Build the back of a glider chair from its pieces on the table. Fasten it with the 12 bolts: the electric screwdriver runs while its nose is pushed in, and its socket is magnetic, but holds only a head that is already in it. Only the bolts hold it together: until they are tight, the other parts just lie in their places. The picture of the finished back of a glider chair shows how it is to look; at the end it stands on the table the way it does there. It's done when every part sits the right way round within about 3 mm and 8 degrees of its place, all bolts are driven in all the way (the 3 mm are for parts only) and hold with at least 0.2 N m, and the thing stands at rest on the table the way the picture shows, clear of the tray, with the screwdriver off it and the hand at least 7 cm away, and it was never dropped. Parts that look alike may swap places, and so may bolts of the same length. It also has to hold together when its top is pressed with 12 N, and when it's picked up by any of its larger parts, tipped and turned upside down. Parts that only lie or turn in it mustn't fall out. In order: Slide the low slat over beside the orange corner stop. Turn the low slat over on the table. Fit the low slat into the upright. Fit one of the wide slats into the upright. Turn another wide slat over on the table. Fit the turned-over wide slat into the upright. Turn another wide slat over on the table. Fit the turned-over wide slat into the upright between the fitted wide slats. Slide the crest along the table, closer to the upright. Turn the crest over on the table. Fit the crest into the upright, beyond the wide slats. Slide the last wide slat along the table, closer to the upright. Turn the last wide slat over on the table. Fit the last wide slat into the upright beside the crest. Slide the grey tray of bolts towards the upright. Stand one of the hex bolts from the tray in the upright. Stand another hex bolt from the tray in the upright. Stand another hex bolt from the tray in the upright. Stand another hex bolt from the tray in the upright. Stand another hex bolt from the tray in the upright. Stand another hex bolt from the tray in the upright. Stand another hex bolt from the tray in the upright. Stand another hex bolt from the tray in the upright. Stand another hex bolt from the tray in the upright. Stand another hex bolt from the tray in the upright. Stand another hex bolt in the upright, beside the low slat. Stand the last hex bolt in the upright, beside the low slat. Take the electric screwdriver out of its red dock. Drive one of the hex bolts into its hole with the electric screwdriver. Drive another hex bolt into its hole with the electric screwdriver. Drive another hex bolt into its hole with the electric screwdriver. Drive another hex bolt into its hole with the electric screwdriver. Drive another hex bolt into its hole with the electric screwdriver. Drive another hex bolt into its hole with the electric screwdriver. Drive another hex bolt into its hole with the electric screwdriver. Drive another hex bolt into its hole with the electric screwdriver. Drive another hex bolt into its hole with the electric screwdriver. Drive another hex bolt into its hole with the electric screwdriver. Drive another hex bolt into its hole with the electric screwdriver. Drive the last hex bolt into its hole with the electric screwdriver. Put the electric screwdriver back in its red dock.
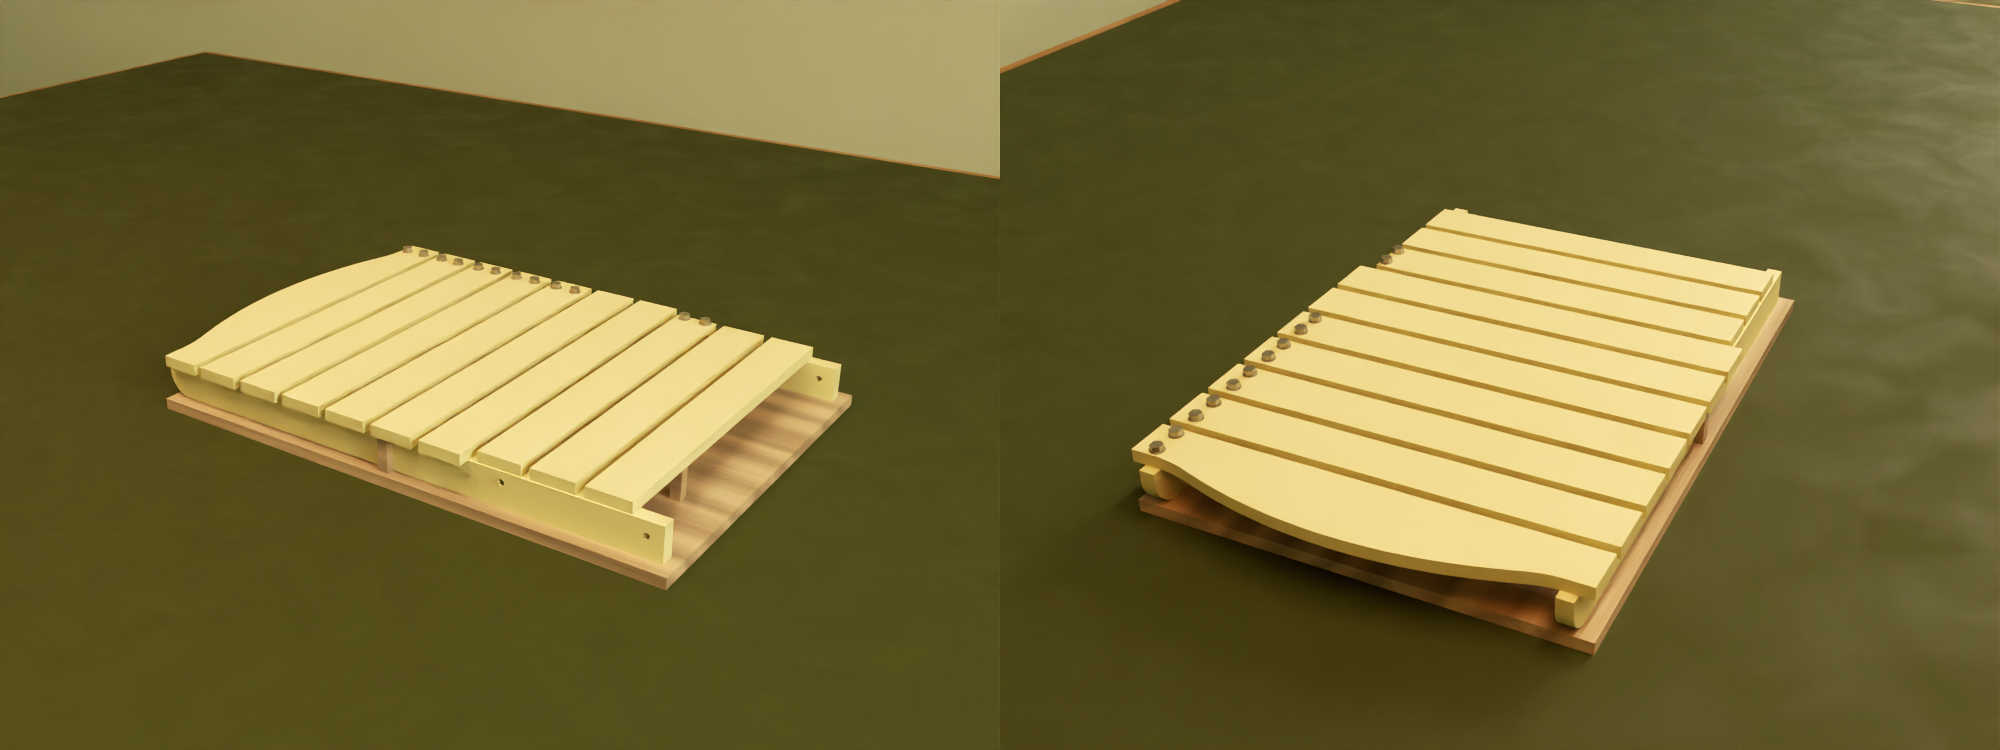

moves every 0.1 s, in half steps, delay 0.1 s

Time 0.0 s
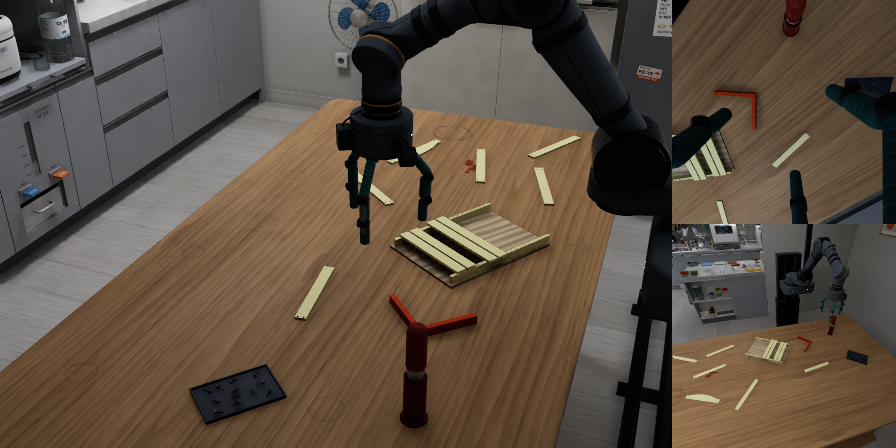C530 R518665541500600500462500408128e570566528

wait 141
R500504500
R500516500e500516500
R500530500e500532500
R500542500e501546499
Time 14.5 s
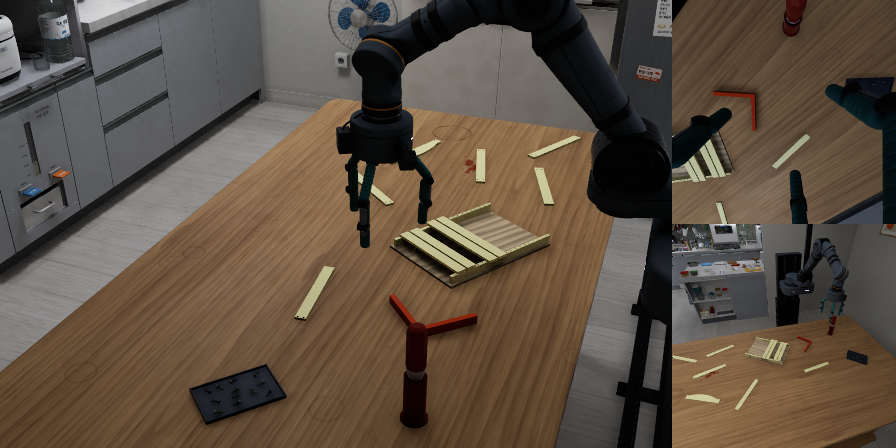C530 R519667541500600500462500408128e570567528

R500552500e501554499
R500560500e501562501
R499564501e504570501
R500566500e507576502
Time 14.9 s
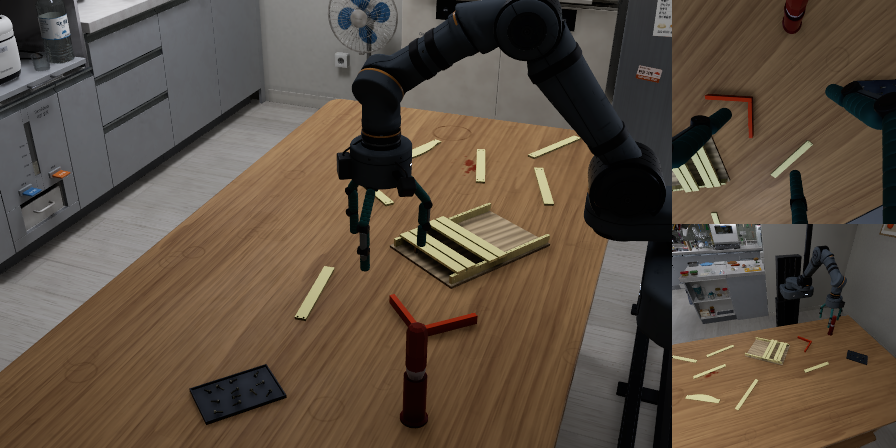C530 R518679541500600500462500408128e570577528

R500564500e511580500
R501556499e514580500
R500548500e517576503
R500536500e518566505
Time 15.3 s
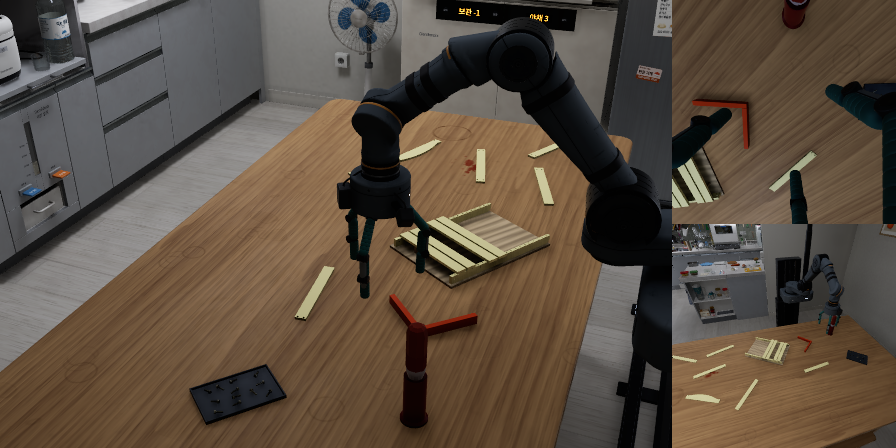C530 R518692541500600499462500408128e568588528

R500524500e520554506
Re517536503
hold
hold
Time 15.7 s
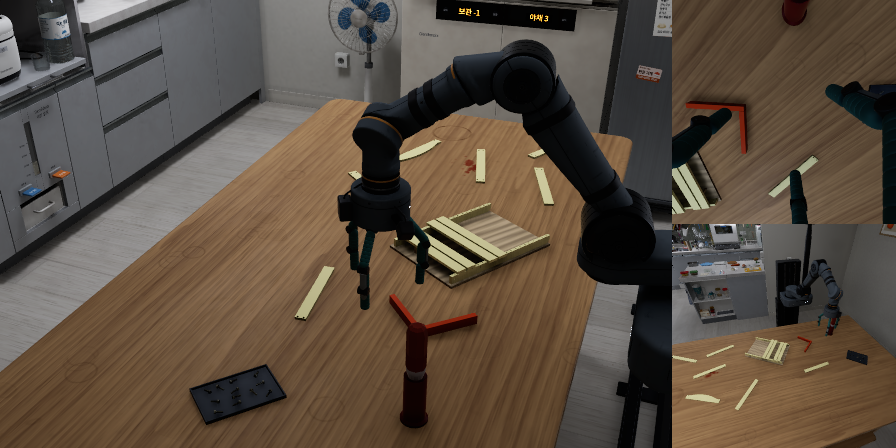C530 R518697541500600500462500408128e570597528

hold
hold
hold
hold
hold
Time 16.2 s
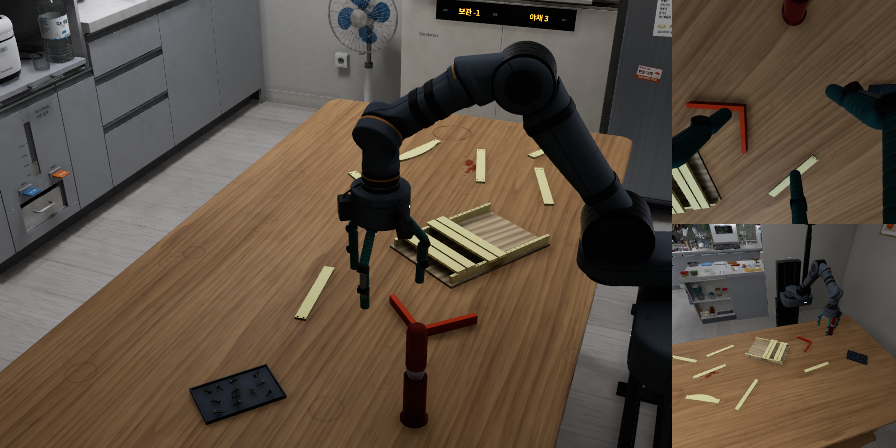C530 R518696541500600500462500408128e570597528

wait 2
R499500501500500500460
R494504508501496501460
R487506521503492503460
R475510541506486503460
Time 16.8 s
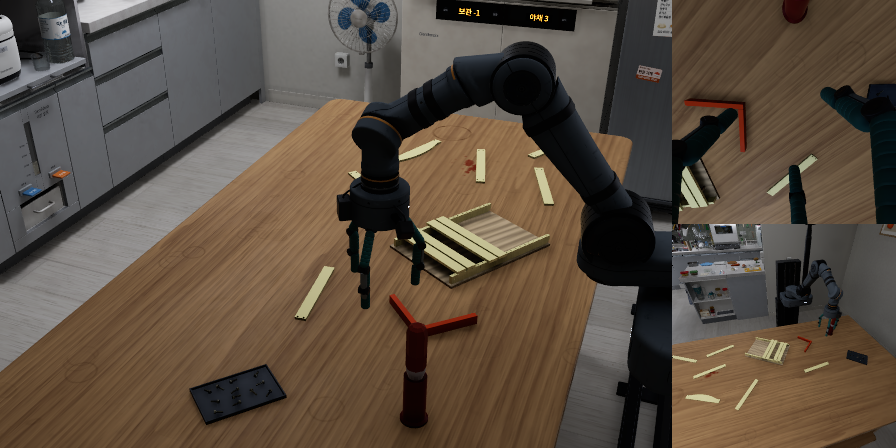C530 R518697542499600501464500407112e570598529

R466514557507480504460
R458518571510476507460
R453520578511472509467
R452520580510472510500
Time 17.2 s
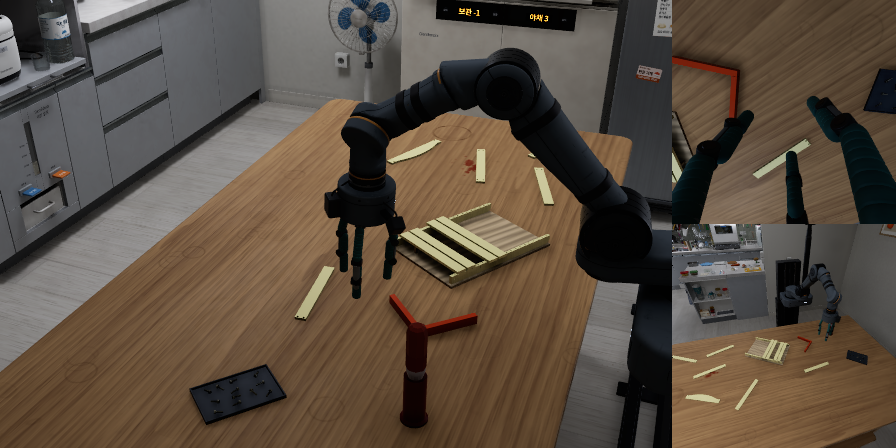C530 R510700555495600506479505402075e566602534

R452522580510472510500
R453524581510472513500
R453524581510472513500
R453522581507472513500
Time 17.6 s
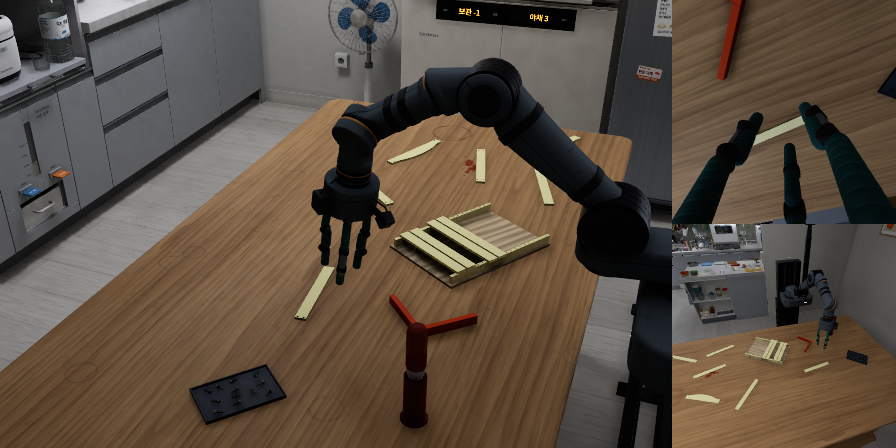C530 R500705572487599511499511401056e561608544

R452522577507472513500
R458520571507474513500
R462514561507476513500
R471508545504482510500
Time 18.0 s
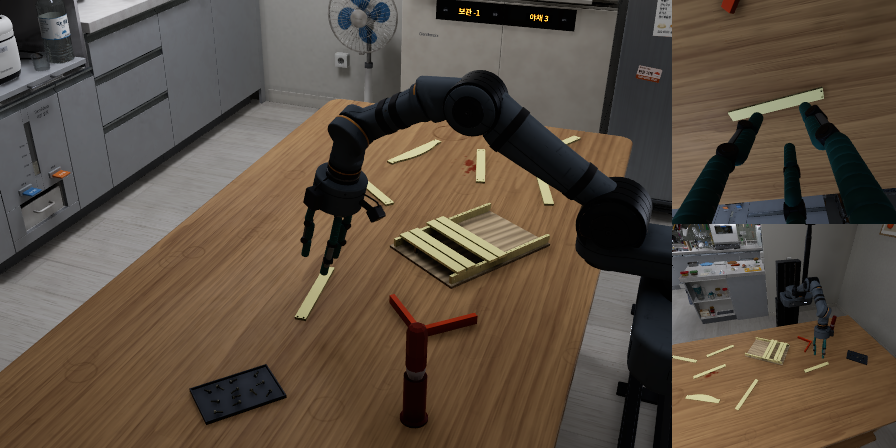C530 R490710588477597512518516403056e558617555

R480506528503490506500
R488504514501496504500
hold
hold
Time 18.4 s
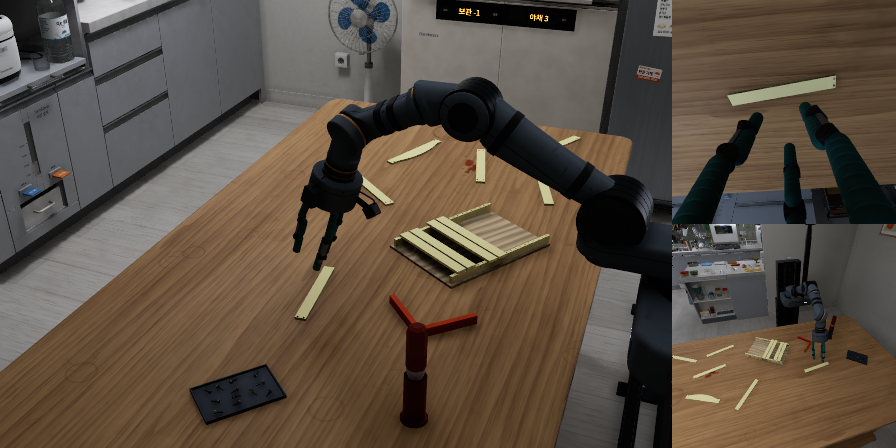C530 R487711593473596511524518405056e557622560

hold
hold
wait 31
R496504501500500500510
R489514503
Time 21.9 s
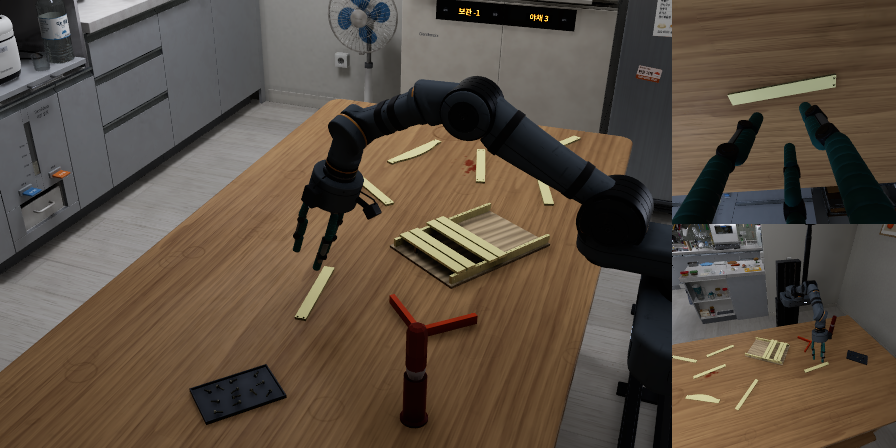C530 R487711593472595511524518405056e557621560

R477530508499500504500
R467548515497502506500
R463560519497504506500
R463564513497502506500
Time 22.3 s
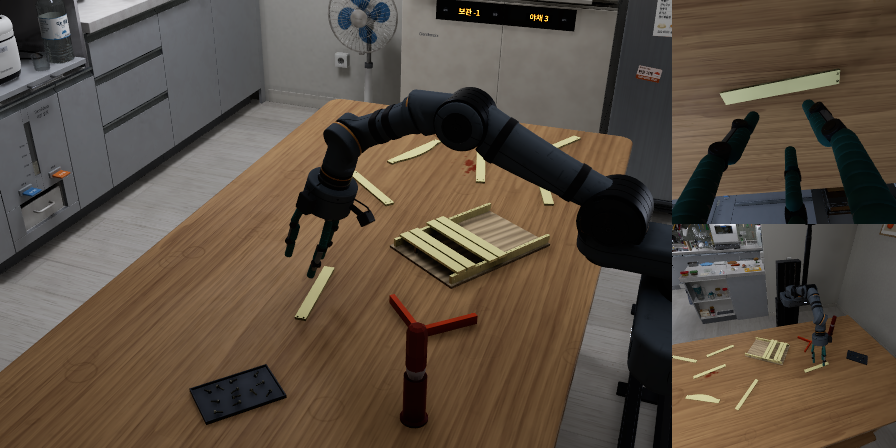C530 R482717595471595511523518404066e554628562

R470556509498502507500
R481542507
R491528503
R497518500
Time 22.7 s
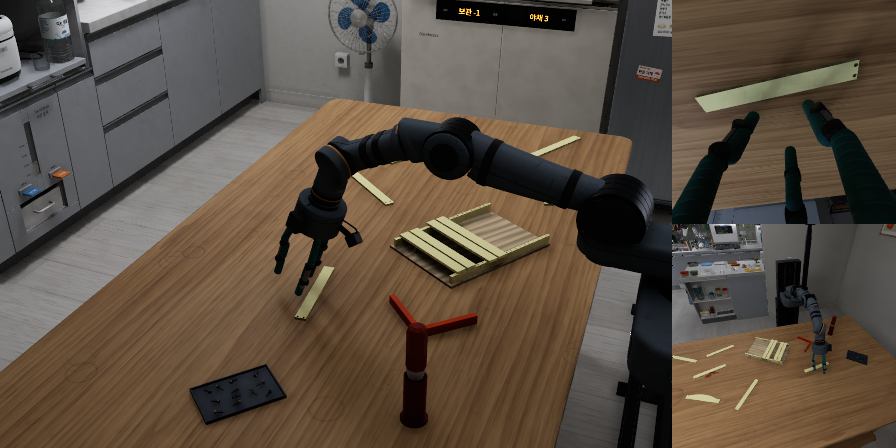C530 R477729597468594510521517404066e551642565

R499512499
hold
R500502500
hold
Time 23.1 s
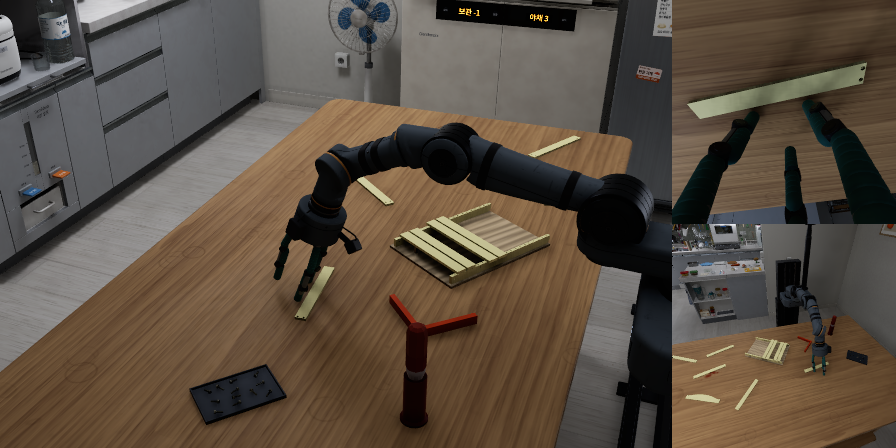C530 R476732597467594510521517404066e550644565

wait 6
R501500499
R506500497
R513500496
R520498495
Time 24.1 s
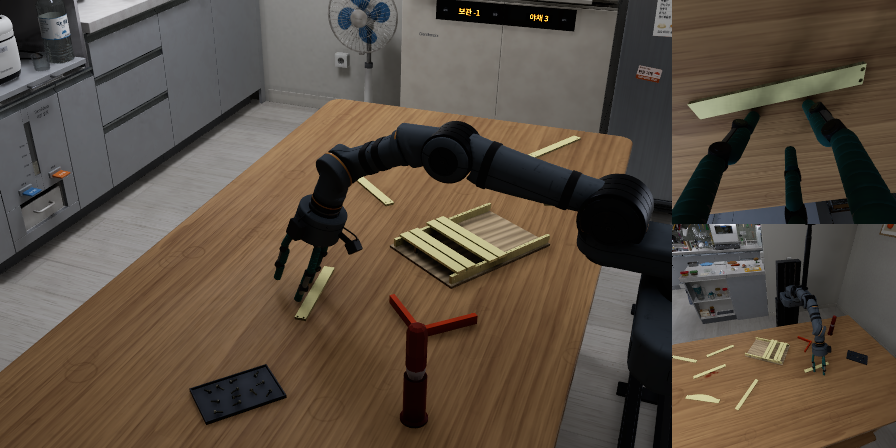C530 R477732597467594510521517404066e550643565

R527498493
R536498491
R543498487
R548498484
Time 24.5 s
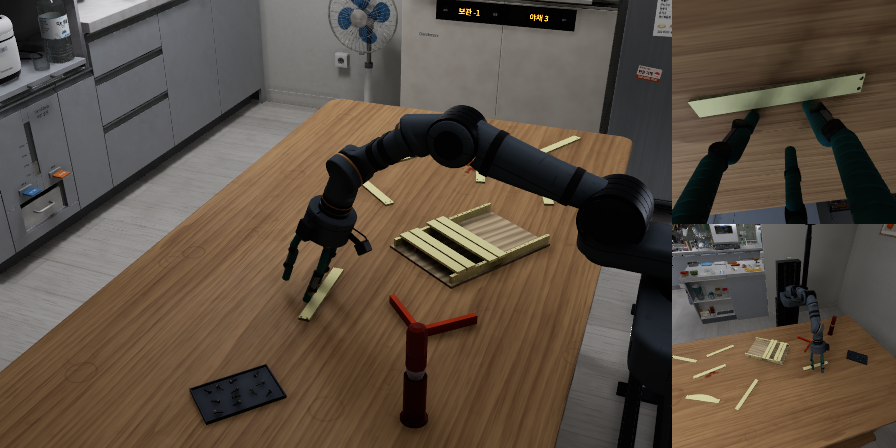C530 R482731596467594510520517404066e553634564

R553500483
R554500484
R551500487
R548500487
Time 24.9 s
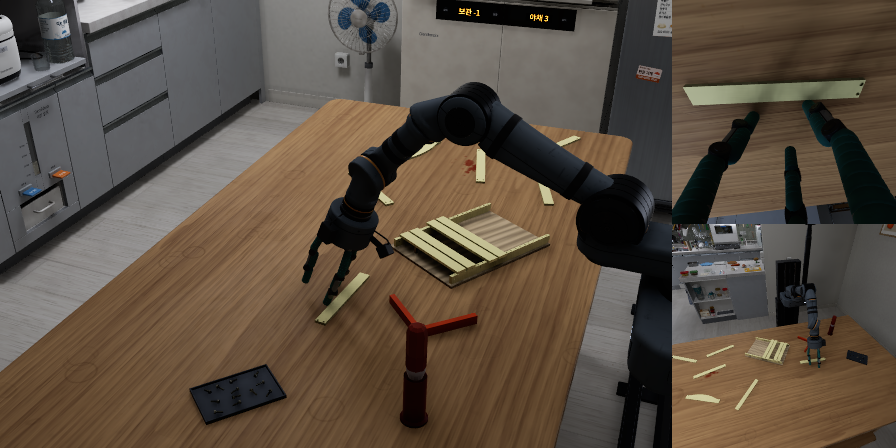C530 R493731592467594510520518404066e557624563

R543502487
R533502488
R524500491
R517500495
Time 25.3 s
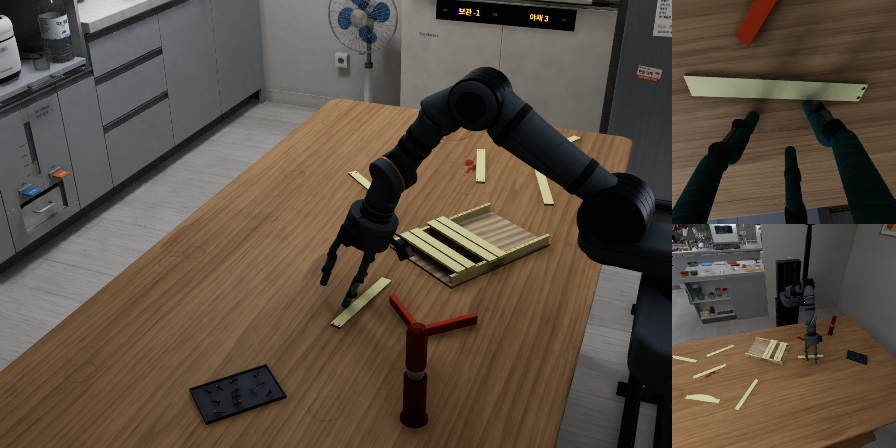C530 R502731590467594510520518404066e561618563

R511500497
hold
hold
hold
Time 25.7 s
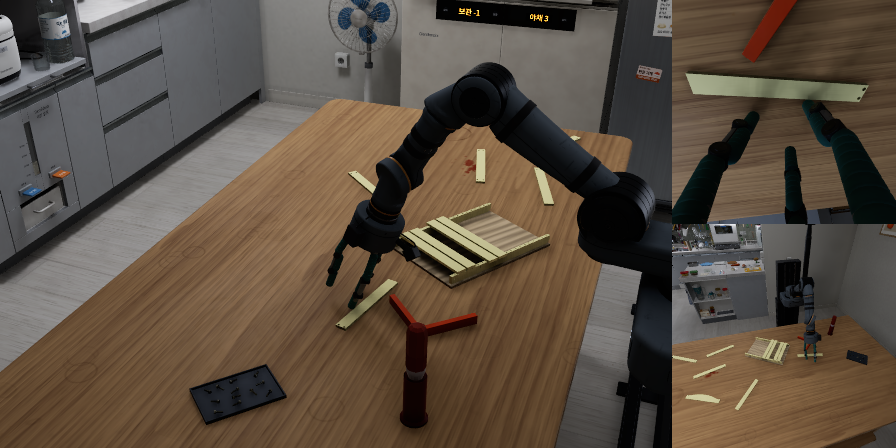C530 R504731589467594510520517404066e562616563

hold
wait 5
R500498500
R500494500
R501482499499500496500
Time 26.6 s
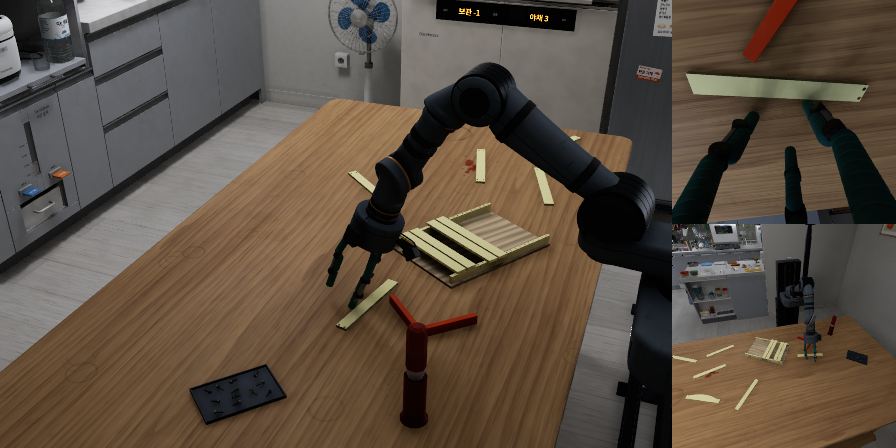C530 R504731589467594510521517404066e562616563

R503468500496500490490
R504454499495500480500
R507446499492500472500
R508446500492500469500
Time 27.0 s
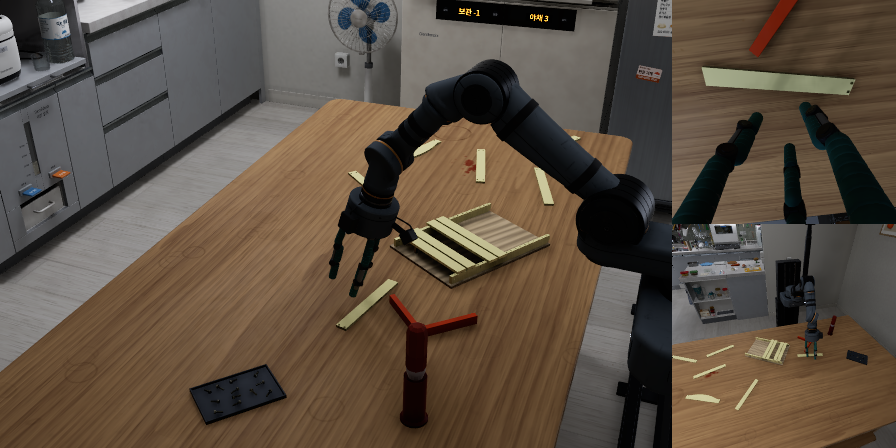C530 R505723588477597506522512403056e563614561

R508448500492500472500
R507460499493500476500
R504474496495500483500
R501488496
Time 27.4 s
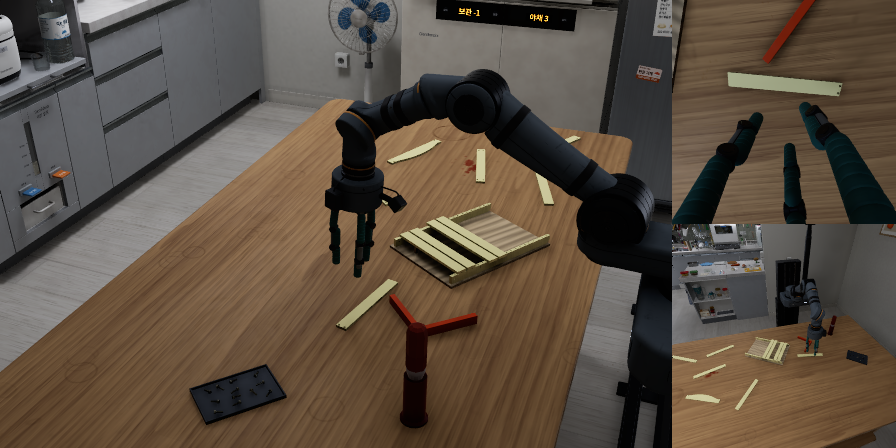C530 R507713588496600501524502403056e559619561

R501496499500500497500
hold
hold
hold
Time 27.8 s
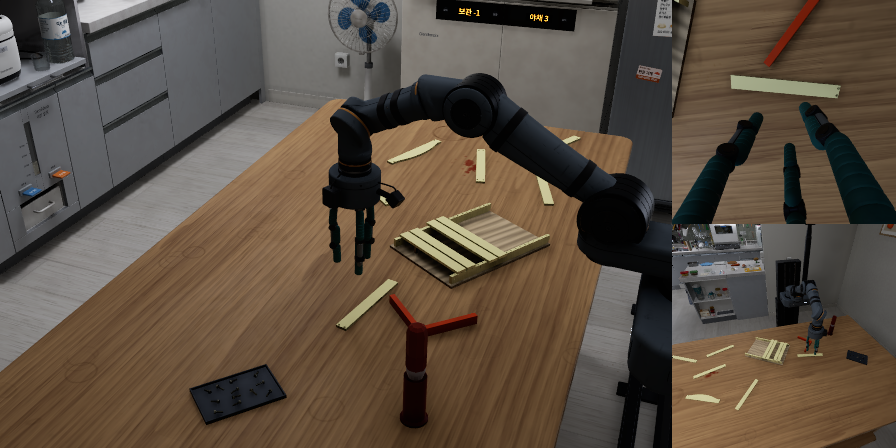C530 R507712588499600501524501403056e558621562

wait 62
R500500500500500500490
R499502496500504500500
R497506491500508500500
R496510484500514500500
R493516476500524500500
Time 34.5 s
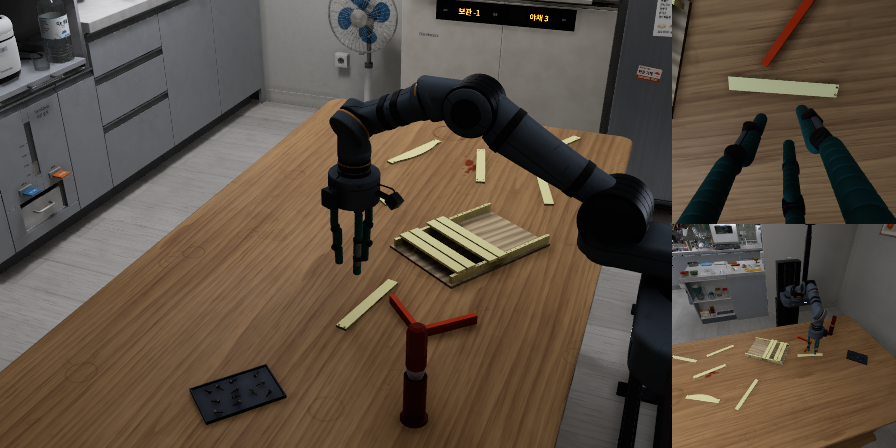C530 R507712587499600501521501402046e558621561

R492520469500530500500
R489524466500534500500
R491522464499536499500
R491520464499536499500
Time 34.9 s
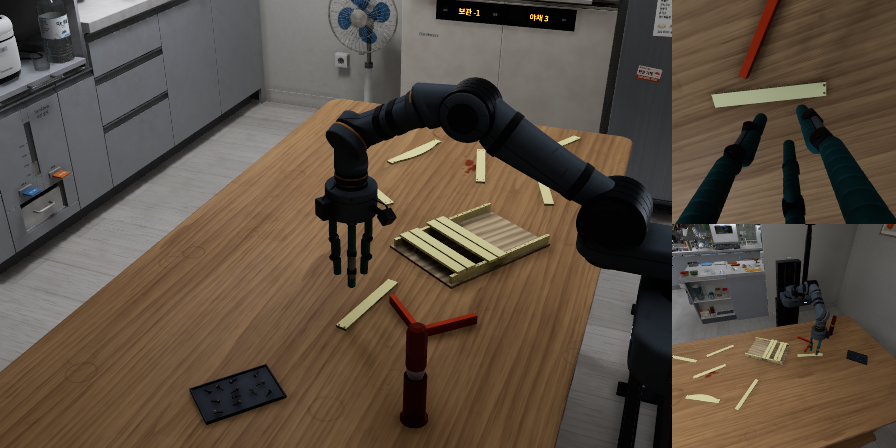C530 R505717581499600501500501400046e556621557

R491516464500536500500
R491512464500536500500
R491510462500536500500
R489516463500534500500
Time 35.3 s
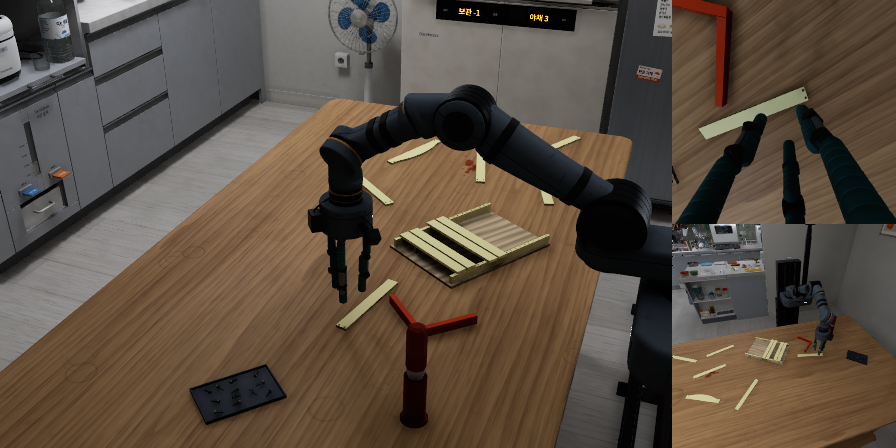C530 R503720573500600500473500404046e553622552

R489526466500532500500
R492536469499530499500
R493540476499524501500
R495540483499514501500
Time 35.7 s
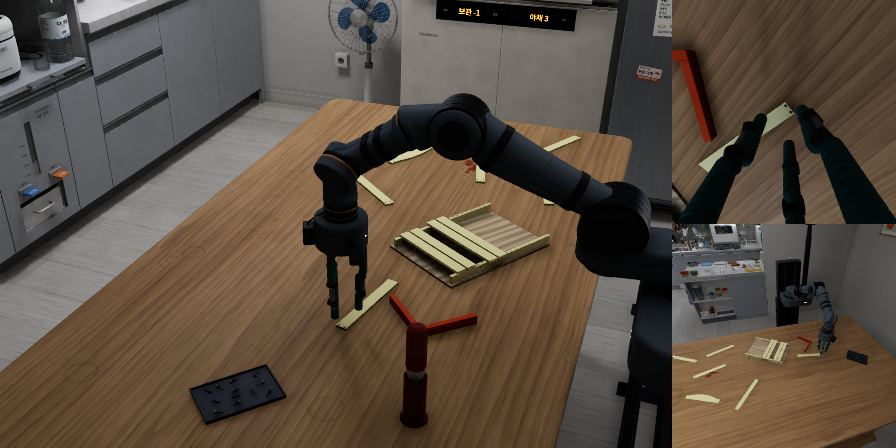C530 R501726566501600500450500414046e550625547

R499532493500508500500
R500524497
R500514500
R501508501
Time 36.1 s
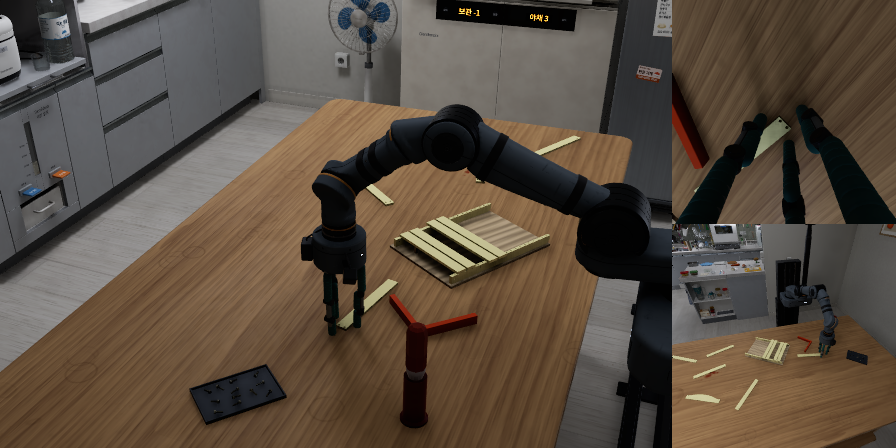C530 R501733563501600500443500418046e548629546

hold
hold
hold
R500500500500500500482
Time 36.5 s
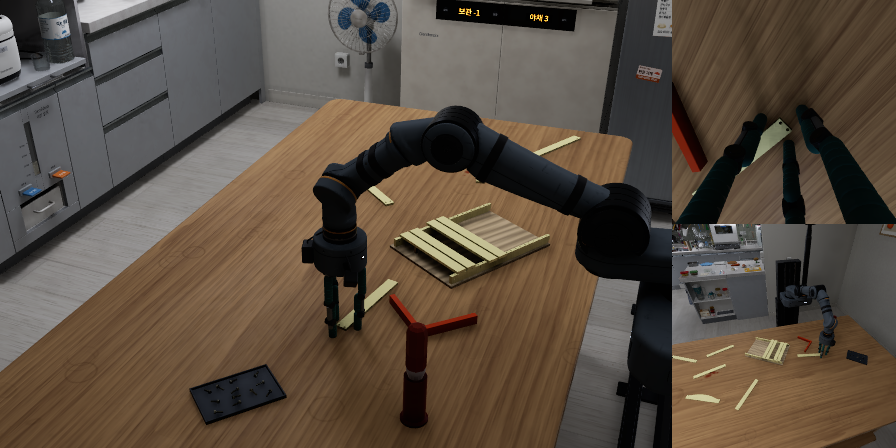C530 R501734564500600500443500418046e548629547

hold
hold
hold
hold
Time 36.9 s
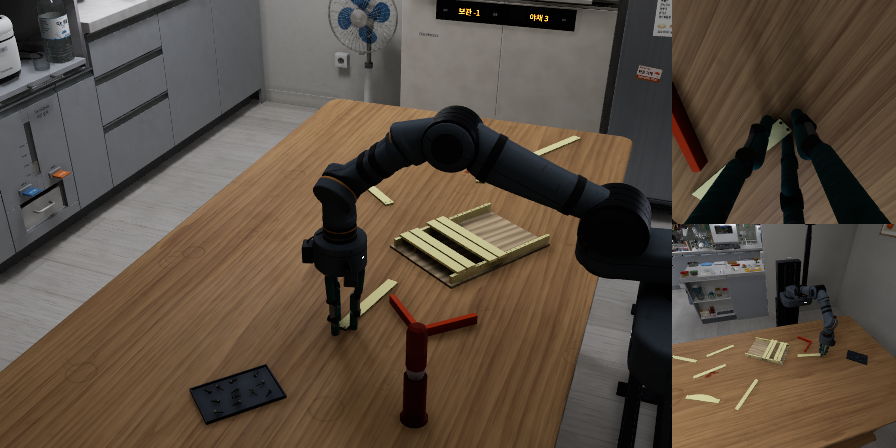C530 R501734564500600500443500418029e548629547

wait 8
R500494500497500503500
R501482501494500506500
R503464503489500508500
R501446501481500512500
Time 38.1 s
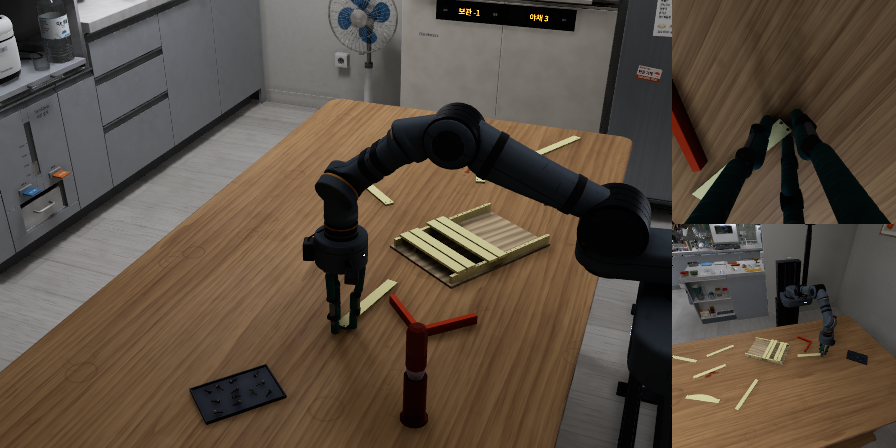C530 R501732564498600498443497418029e549627547

R499436501474500516500
R494432500468500519500
R493436498467500521500
R492440497467498521500
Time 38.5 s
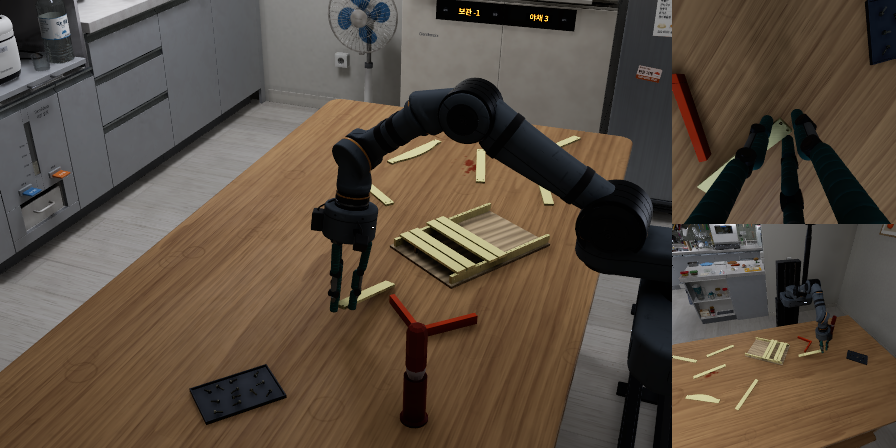C530 R501719564487597481445477420029e557619555

R492444494467498521500
R490446496468500522500
R490450496468500522500
R490452496468500522500
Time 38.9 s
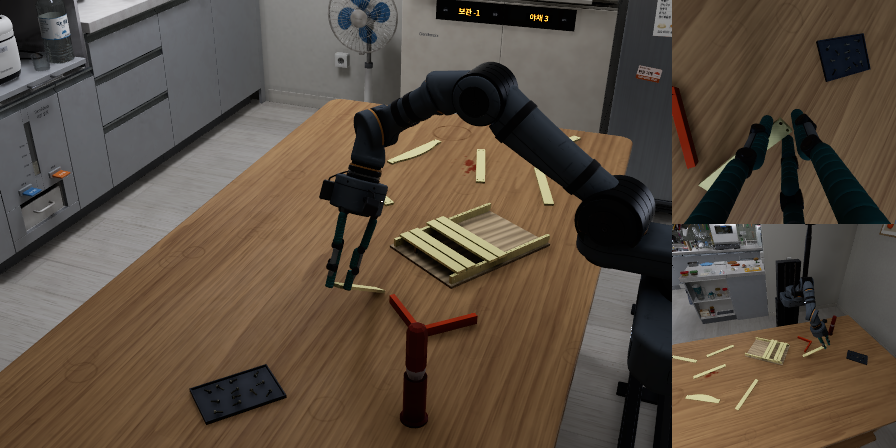C530 R499707563472587460451451428029e563616564

R489454494467500521500
R490456496467500521500
R492460497468500522500
R493462498468500522500
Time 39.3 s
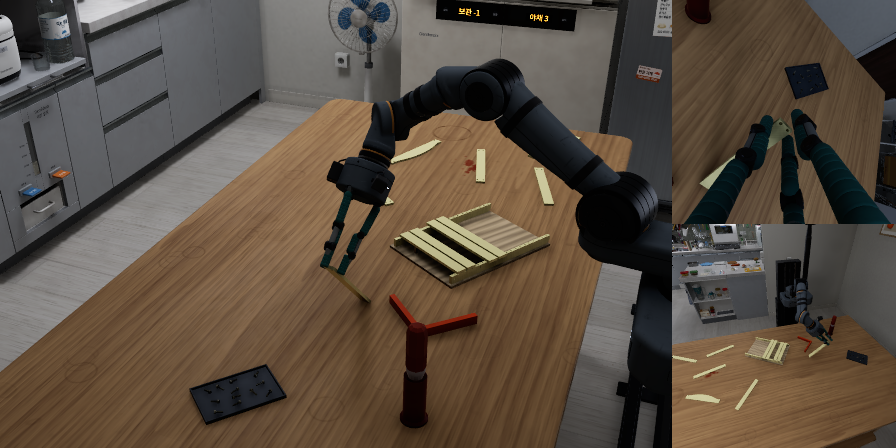C530 R496697562460570441460429442029e567618573

R492468497468500522500
R490472496468500522500
R490476496467500521500
R492480497467500521500
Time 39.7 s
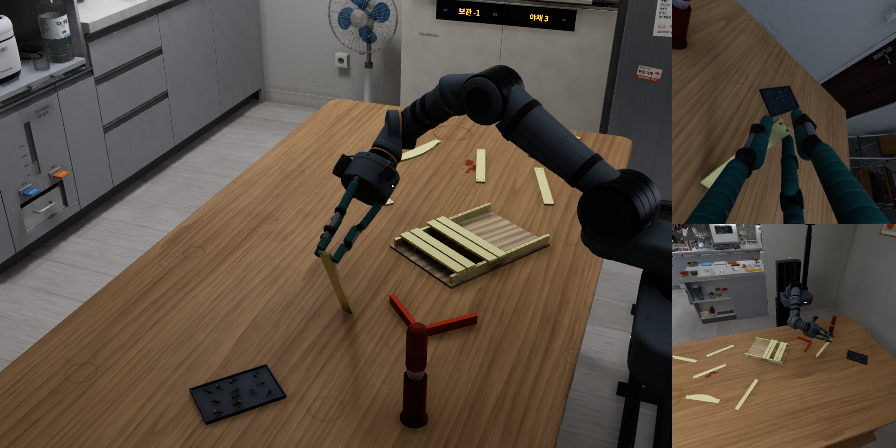C530 R495690561450547427474412461029e569624581

R493486498471500519500
R493494496476500518500
R496502496481500512500
R497510497490500507500
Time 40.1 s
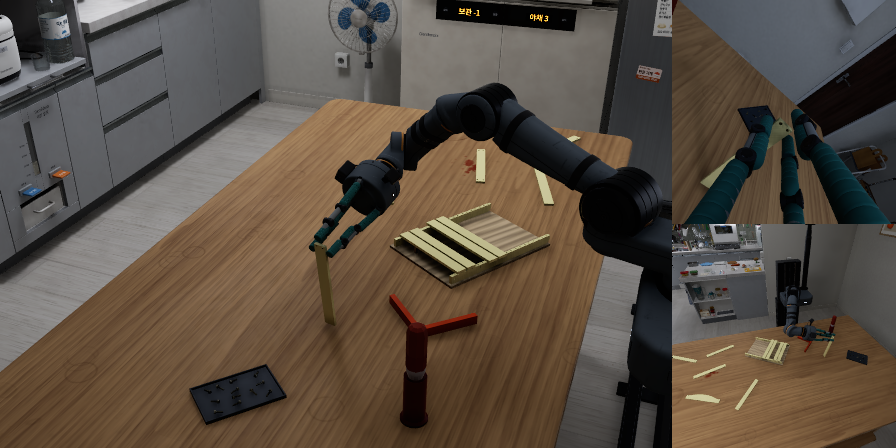C530 R493686561445523420487403481029e568635587

R500514500
R501512501499500501500
R504510507
R508508511
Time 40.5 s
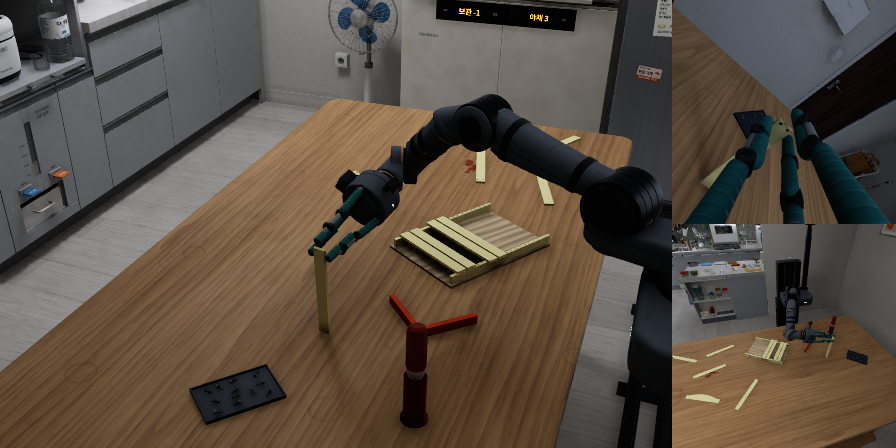C530 R493688560445517419491402486029e568640589

R517508520
R522506529
R529508539503500497500
R534510547506500494500
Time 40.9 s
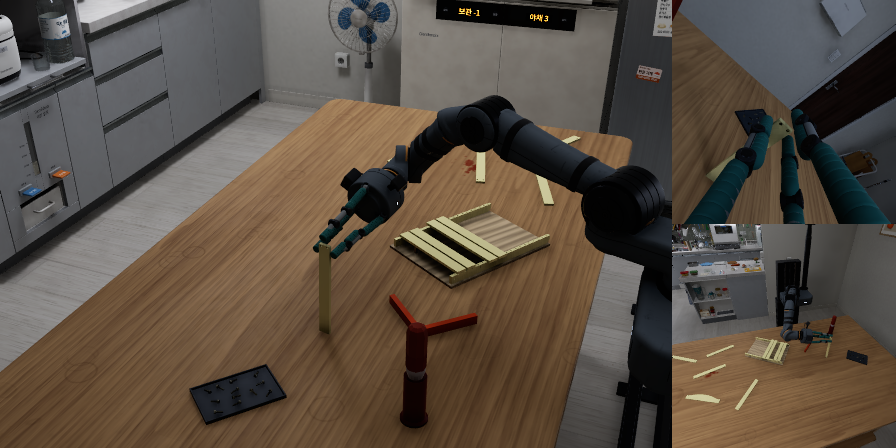C530 R496689565444517419491401486029e570641591

R537514553511500492500
R537516556517500489500
R537520553523500483500
R536522552527500482500
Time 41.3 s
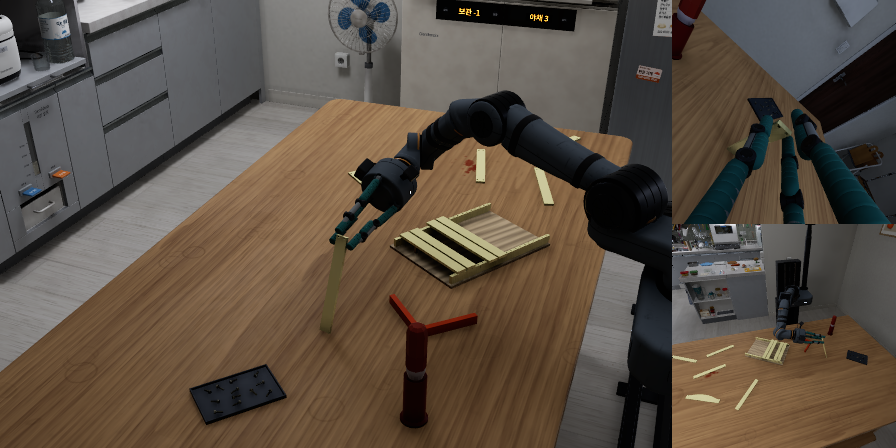C530 R503691576445525420486403479030e576640597

R533530549530500479500
R530536549532500478500
R527542546532500478500
R527546540532500478500
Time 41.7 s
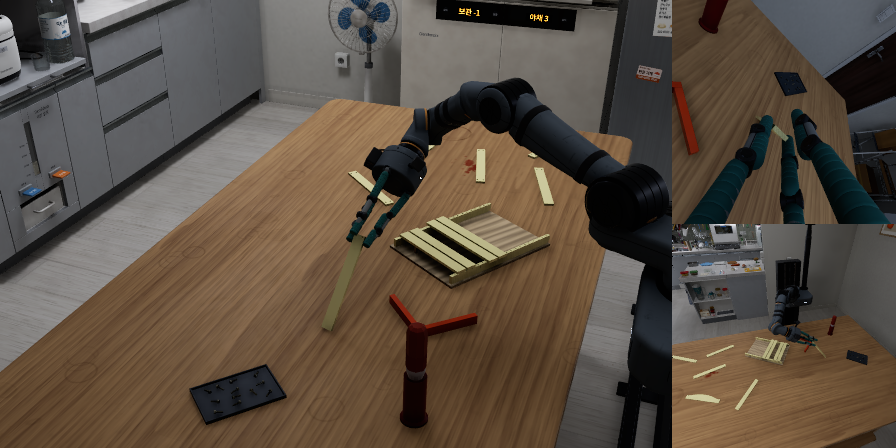C530 R511697586451550428472413459030e579634598

R525550534532500478500
R522556532532500478500
R518558527530500479500
R514560523530500479500
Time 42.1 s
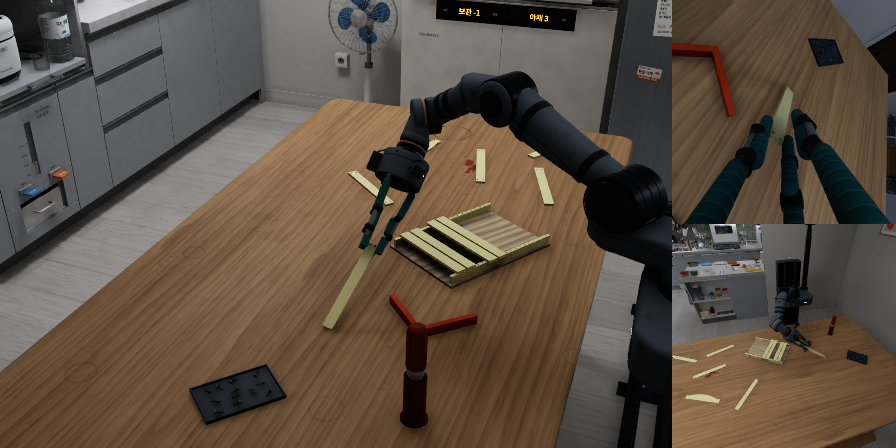C530 R516708595461572442459430441030e578631595

R510554519529500481500
R508548514524500485500
R507538510519500488500
R504530504513500490500
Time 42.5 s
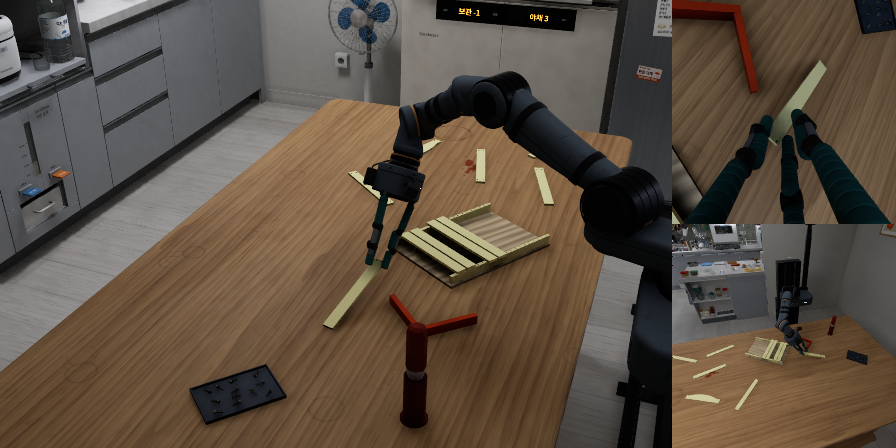C530 R519720599471586458451449429030e574629591

R503524503511500492500e485502478
R503524500511500492500
R503522500511500492500
R500522503510498493500
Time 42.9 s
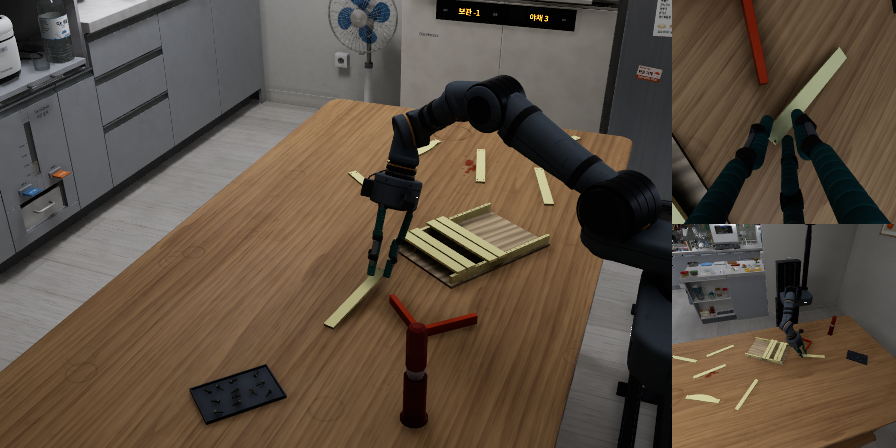C530 R519726600477591466448459425030e571630587

R501522504509500495500
R499520501509500495500
R500516500509500495500
R500512500506500497510
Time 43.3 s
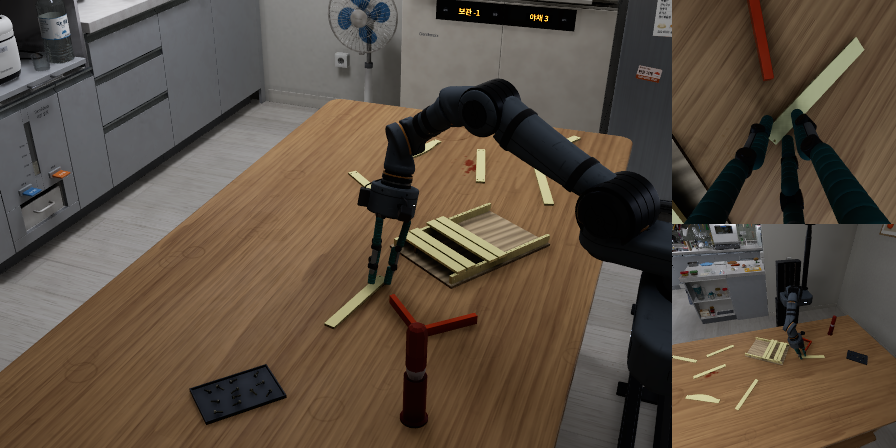C530 R520731600481594472446466422029e569631584

R503506500
R503502500501500499500
hold
hold
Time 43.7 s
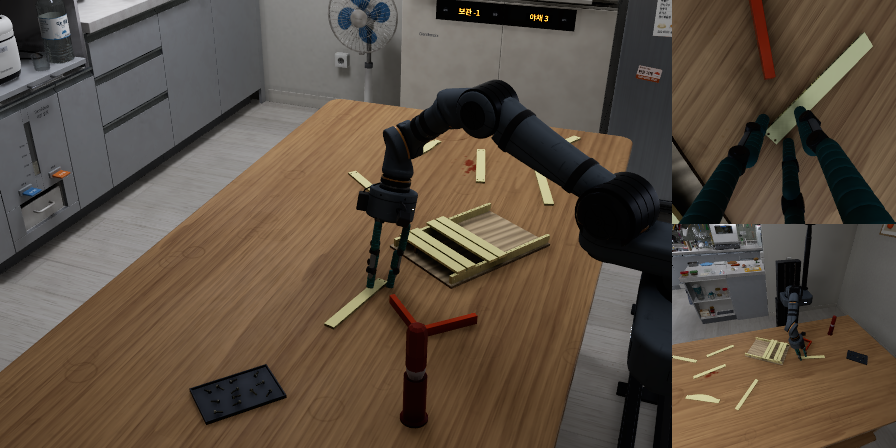C530 R520732600483595475446469422039e568631583

R499498499
R499494499
R500488497500498500500
R500482497503494497516
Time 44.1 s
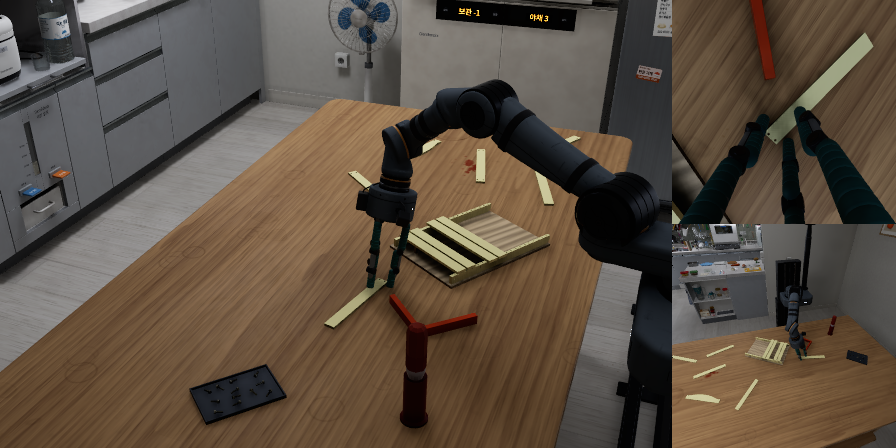C530 R520732600483595475446470421040e568630583

R497478494507486496500
R495478491511478495500
R496482487514472492500
R496482487517470492500
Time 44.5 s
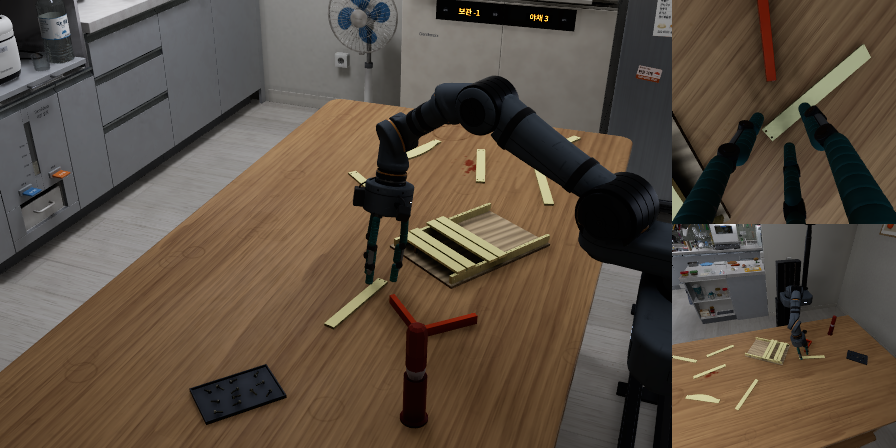C530 R519728599488597478453475415056e566628580

R495482486517468492500
R495482489519468493500
R495482489517468495500
R495484489516472496500
